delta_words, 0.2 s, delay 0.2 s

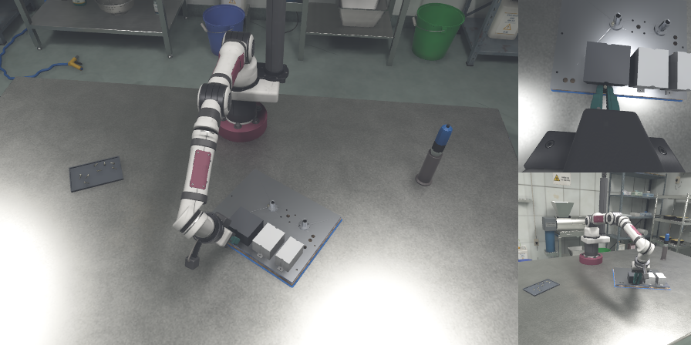R -65 928 582, 30 88 38, 81 -2 -59, 6. Camera 965, 0 76 65, 100 0 0

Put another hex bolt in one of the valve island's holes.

R down 4 close 6
